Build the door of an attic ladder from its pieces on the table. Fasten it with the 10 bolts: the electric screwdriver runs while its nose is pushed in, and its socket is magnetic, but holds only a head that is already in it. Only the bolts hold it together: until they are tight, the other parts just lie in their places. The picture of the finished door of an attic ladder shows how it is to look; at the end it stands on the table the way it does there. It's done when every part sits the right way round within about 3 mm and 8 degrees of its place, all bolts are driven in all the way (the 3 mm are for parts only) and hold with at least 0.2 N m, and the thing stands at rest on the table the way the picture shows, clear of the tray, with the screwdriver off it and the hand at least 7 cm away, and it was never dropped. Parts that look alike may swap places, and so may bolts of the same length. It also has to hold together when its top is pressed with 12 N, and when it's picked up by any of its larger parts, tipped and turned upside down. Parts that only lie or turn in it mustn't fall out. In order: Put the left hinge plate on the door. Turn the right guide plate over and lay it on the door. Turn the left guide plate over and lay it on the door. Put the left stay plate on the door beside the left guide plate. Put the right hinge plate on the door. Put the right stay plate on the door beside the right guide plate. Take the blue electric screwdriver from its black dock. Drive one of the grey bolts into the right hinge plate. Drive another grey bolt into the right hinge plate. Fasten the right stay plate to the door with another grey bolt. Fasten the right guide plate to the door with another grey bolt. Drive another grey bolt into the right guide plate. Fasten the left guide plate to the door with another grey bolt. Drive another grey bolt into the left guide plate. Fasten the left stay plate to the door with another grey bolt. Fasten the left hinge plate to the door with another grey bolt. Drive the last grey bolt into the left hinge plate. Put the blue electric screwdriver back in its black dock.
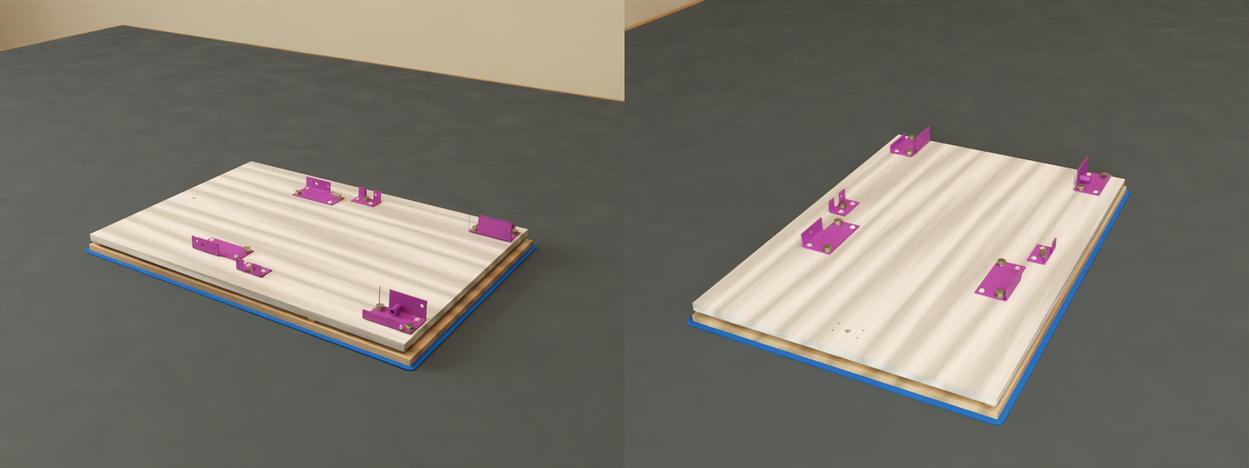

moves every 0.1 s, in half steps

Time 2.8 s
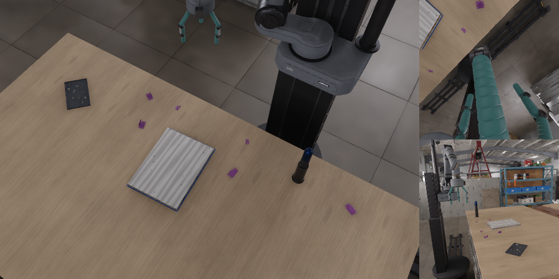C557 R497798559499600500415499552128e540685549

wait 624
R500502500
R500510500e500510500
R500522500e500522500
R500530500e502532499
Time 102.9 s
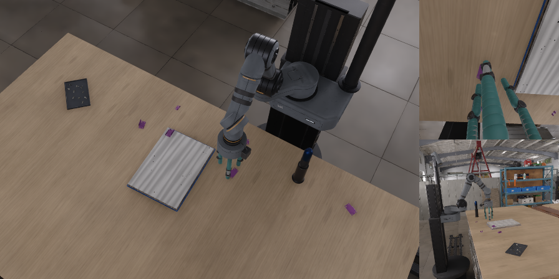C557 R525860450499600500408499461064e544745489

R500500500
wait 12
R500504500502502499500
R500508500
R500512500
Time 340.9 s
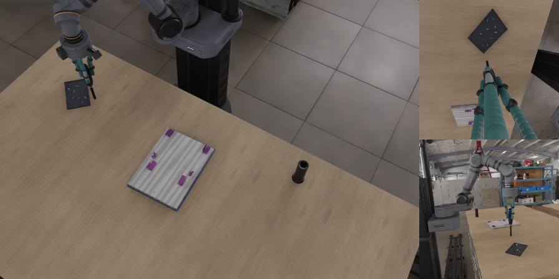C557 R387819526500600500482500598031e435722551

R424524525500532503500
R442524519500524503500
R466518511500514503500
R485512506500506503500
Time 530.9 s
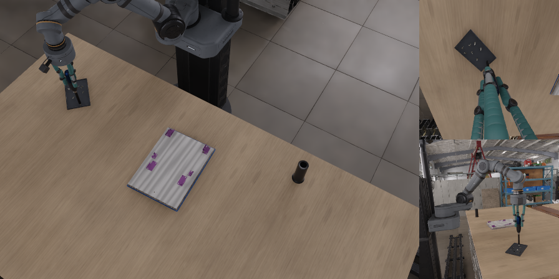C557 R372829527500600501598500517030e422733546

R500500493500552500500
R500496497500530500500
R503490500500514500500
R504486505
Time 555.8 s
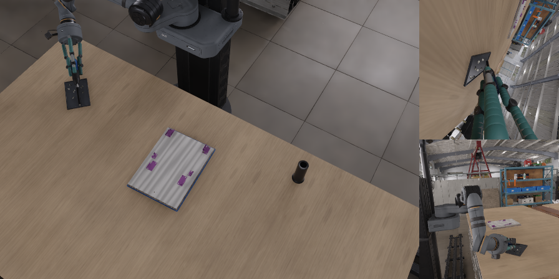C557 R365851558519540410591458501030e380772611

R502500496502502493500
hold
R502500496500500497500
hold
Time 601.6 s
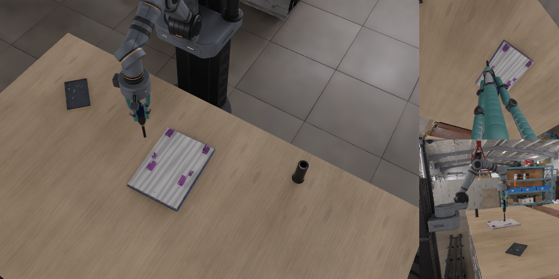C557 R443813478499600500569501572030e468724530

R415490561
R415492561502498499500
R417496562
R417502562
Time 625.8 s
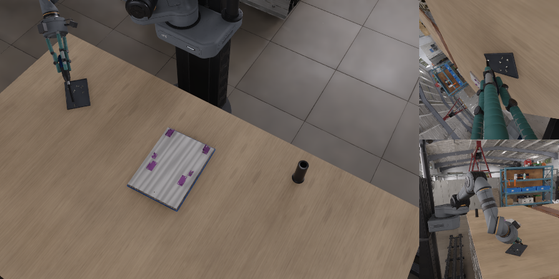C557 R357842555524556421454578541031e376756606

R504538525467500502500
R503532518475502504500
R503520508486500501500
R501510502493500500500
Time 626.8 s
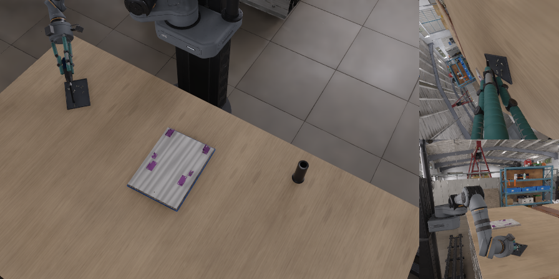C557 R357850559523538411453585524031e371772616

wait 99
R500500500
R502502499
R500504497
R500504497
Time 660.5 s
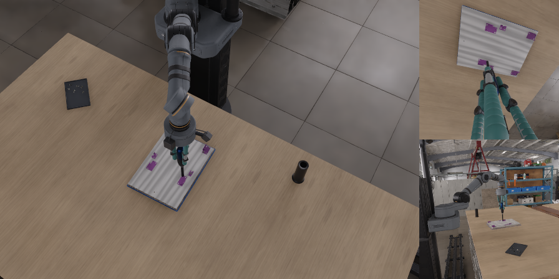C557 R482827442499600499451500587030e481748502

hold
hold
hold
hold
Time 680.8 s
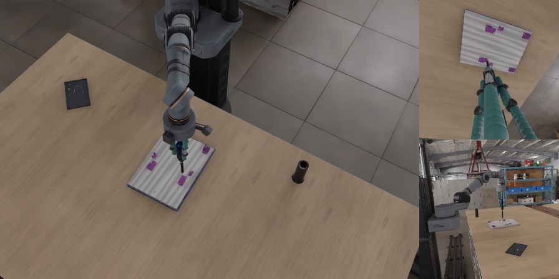C557 R482818442499600499451500587030e481749501

R490498510500502500500
R478496521500504500500
R462492536500506500500
R447490549502508499500
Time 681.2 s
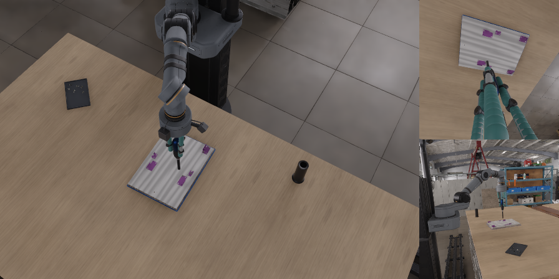C557 R477818446499600499454500589030e478742506

R434488562502512499500
R429488568502516499500
R425486571503518500500
R425486571503518500500
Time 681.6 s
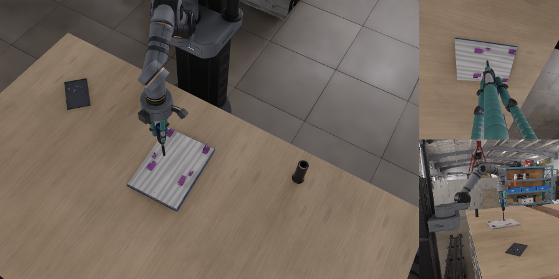C557 R462816460499600499464501593030e471731518

R424488569503518500500
R426488568502518499500
R424488569503518500500
R425488571503518500500
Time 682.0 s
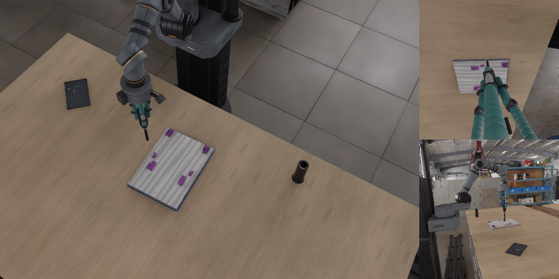C557 R445813475500600499477501597030e463724530

R426490568503518500500
R427492567502518499500
R426494568502518499500
R426498568503518500500
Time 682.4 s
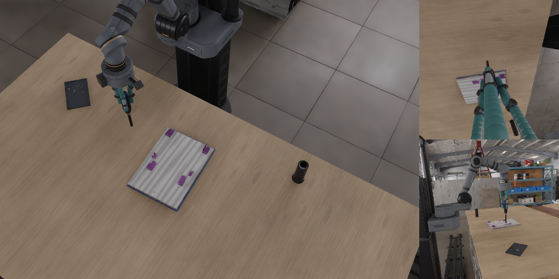C557 R431812488500600499489501599030e456720540

R427504567501516502500
R427510567501516502500
R429512568501516502500
R429512568500516500500
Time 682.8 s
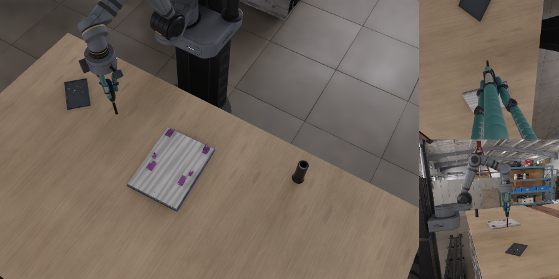C557 R413814505500600500504500600030e450719547

R431514569500516500500
R430514567501518502500
R429514568501518502500e465504516
R429514568501516502500
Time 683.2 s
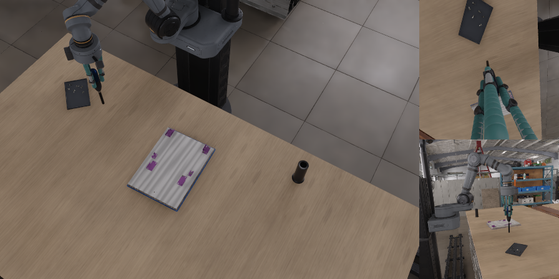C557 R397817520500600500517500599030e441719552

R429514568501516502500
R430516567501516502500
R430516567501516502500
R435516561501514502500
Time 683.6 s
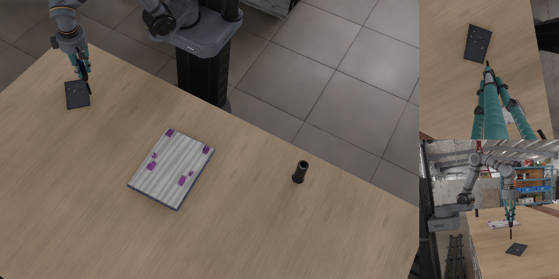C557 R381821535499600501529500596030e430721556

R447518549500512503500
R462516536500510503500
R480514523
R491510512500502500500
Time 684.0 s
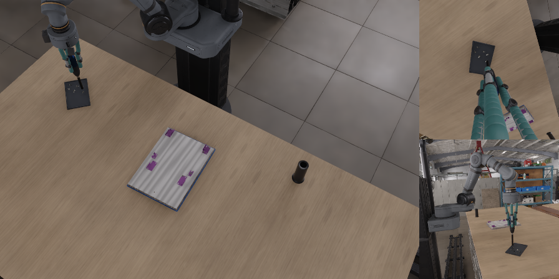C557 R373825543499600500535500594030e423723559

hold
hold
hold
hold
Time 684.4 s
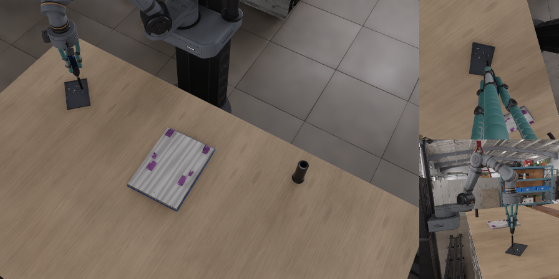C557 R372826544499600500536500593030e422723560

hold
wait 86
R500502497
R501504494500498500500
R502506493500494500500
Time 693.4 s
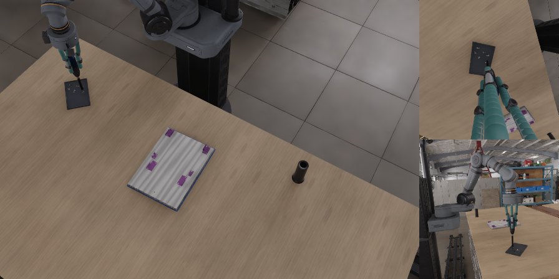C557 R372827543499600500535500594030e422724559

R502508493
R504510495501496502500
R500508497
R502506499498498501500
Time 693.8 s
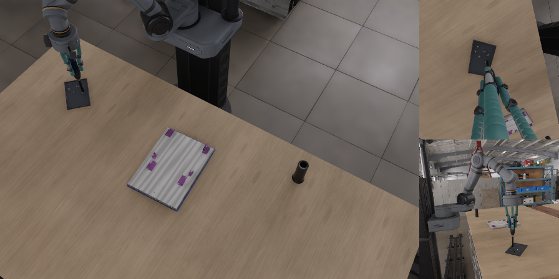C557 R373829542498600501532500595030e422724558

R500504497497496500500
R504502489500482500500
R506504478502468499500
R507504470500458500500
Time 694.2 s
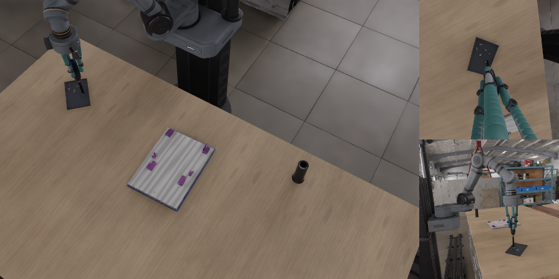C557 R373829540498600501519500598030e422724557

R508502467499452498500
R509502466499448498500
R509502466499448498500
R509502466497450500500
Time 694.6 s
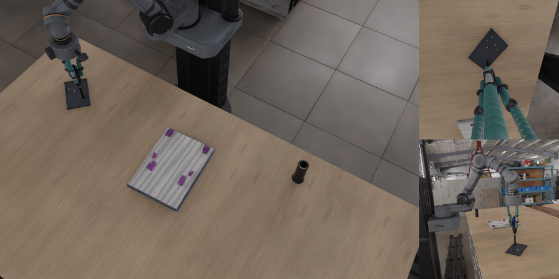C557 R375829533498600501481499598030e422725554

R509502468497454500500
R508500477499466498500
R504498485499478498500
R498494494
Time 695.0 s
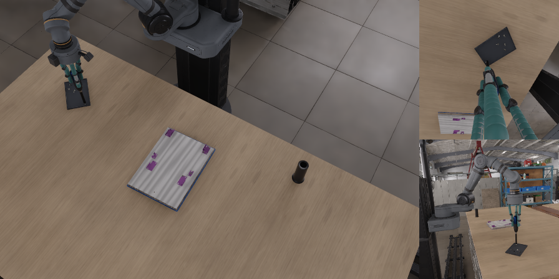C557 R377829528499600499456500590030e422725552

R493488500
R491486502
R491490502
R496494501
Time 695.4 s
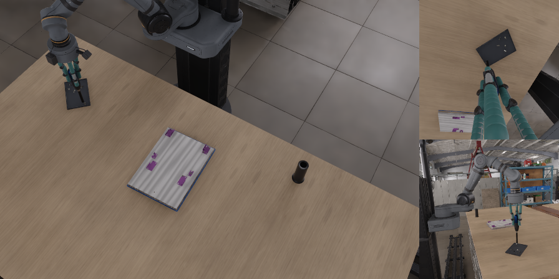C557 R375827528499600499455500589030e422725553

hold
R500498500
hold
R500498500500498500500
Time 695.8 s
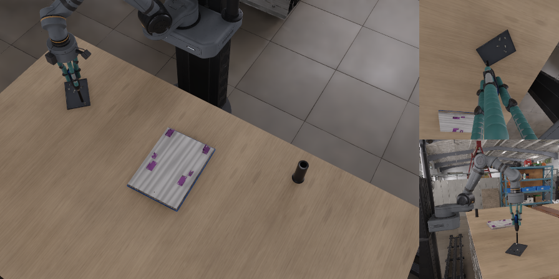C557 R375827528499600499455500589030e422725553

hold
hold
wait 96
R498500504497500500500
R494500512492498496500
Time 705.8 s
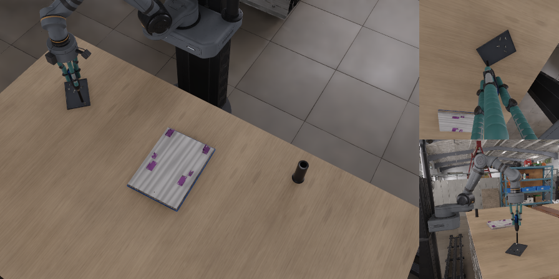C557 R375827528499600499454501589030e421725554

R489500526483496490500
R482502539471494484500
R477506550463492480500
R475510554458492481500
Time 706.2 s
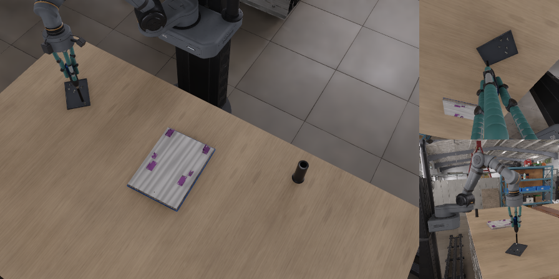C557 R371828535510597479452523584031e412725565

R477516552455494483500
R481522552454494485500
R487526552453494487500
R488532551453496490500
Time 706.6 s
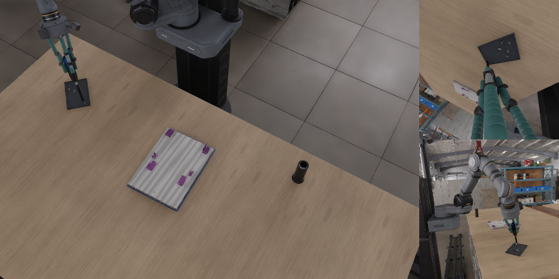C557 R367833547522583449452555568031e395732584

R490536547454498492500
R492540543454500495500
R497542540456502498500
R502542536457502499500
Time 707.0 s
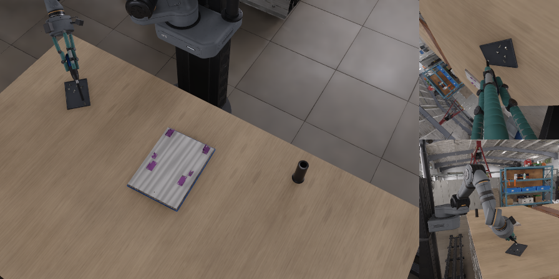C557 R365842556526559424454577544031e379750605

R504538529463502500500
R504534522470502500500
R504528512480502500500
R504516505
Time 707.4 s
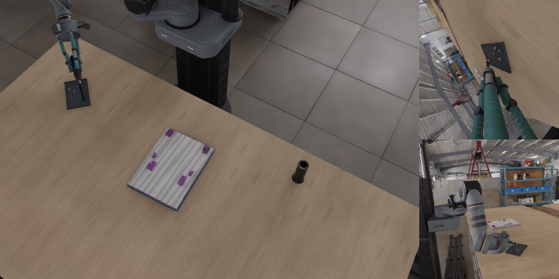C557 R366849561525539412455586525031e372768618

R503506500498500501500
hold
hold
hold
hold
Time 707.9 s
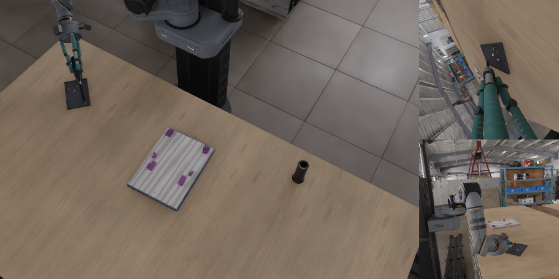C557 R367850561525539411455586525031e372769619

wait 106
R500500500
R502502499497502500500
R500504497
R500504497
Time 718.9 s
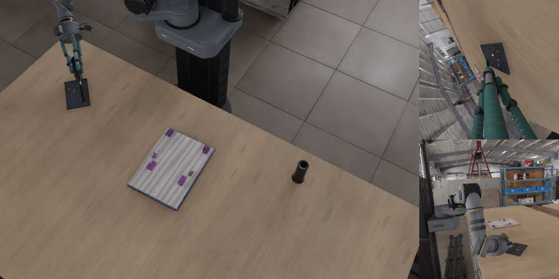C557 R367851561524538411455586524030e372769619

R502504496
R504502495
R504500495
R501500494
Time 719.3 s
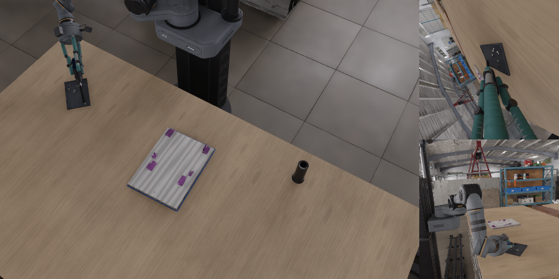C557 R367851560525538411455586524030e372770618

R501500494502502496500
R502500496502502493500
R502500496503504490500
R502498493503504490500
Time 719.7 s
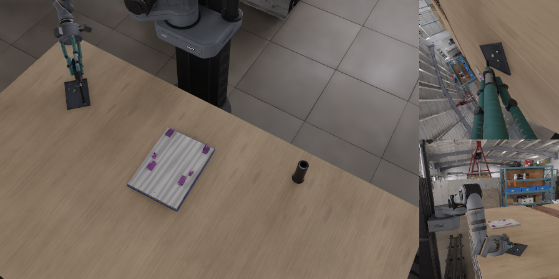C557 R367851559525538411458587526030e372770618

R502498493503504488500
R502500493503504488500
R501500494503504490500
R501500494501504494500
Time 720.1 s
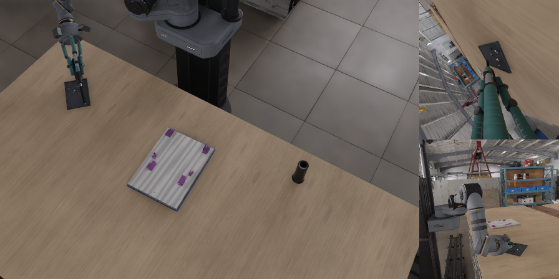C557 R367851559525539411467590530030e372769617

hold
R501500494499502498500
hold
hold
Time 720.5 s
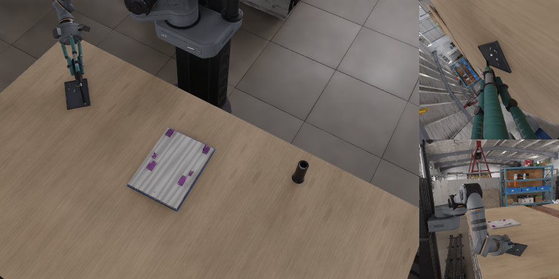C557 R367851559525538411469590530030e372769618

hold
hold
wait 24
R500498497
R500494500
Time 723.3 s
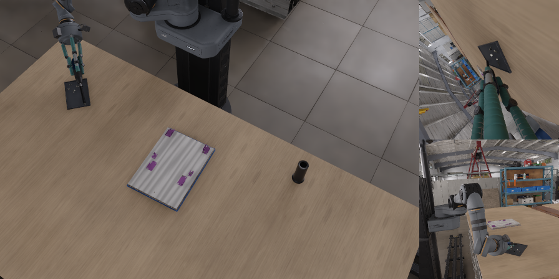C557 R367851559525538411469590530030e372769618

R501490502
R499486506
R498480507
R498480507
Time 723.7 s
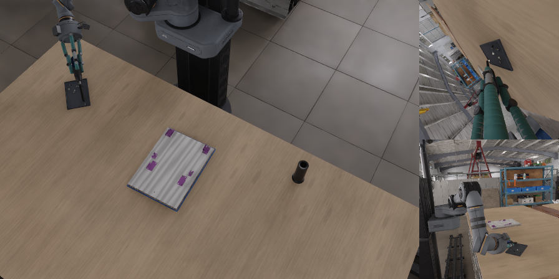C557 R367848560524538411469590530030e373767618

R499482506
R500488503
hold
hold
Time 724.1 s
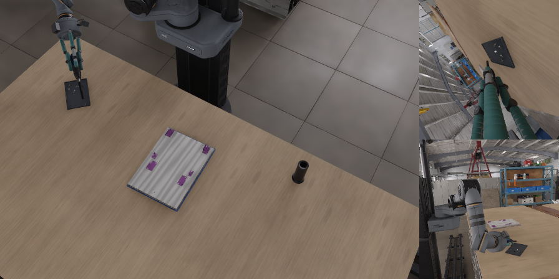C557 R367846561525538411469590530030e373765618

hold
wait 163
R500494500
R500490500
R503482500502500499500
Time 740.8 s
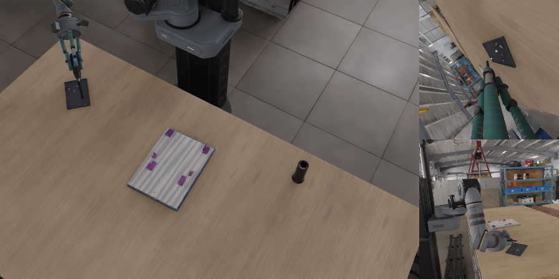C557 R367845561524538411469590530030e374764618

R504474499504500499500
R510462493513498498500
R515450486521496494500
R520440477532494493500
